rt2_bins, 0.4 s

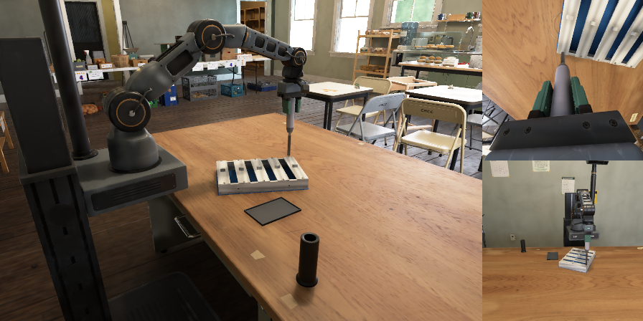R 643 -48 237, 1 1 -100, -99 11 0, 30. Base. Camera -169 -914 514, 52 77 -38, 83 -56 -2

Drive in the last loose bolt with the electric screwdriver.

0 128 128 127 128 128 128 252 128 128 128
